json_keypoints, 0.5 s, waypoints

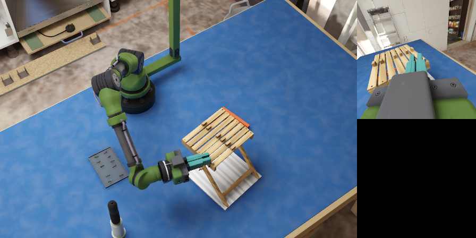R 498 -21 223, 28 96 2, 96 -28 -1, 6. Camera 1139 -574 1605, -48 33 -81, 57 82 0
{"arm": {"points": [464.8, -136.6, 221.2, 485.9, -17.8, 223.4, 511.0, -25.1, 223.0]}}

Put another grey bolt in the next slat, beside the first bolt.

{"arm": {"points": [464.8, -136.7, 218.8, 478.7, -15.7, 221.2, 518.2, -27.2, 220.6]}}
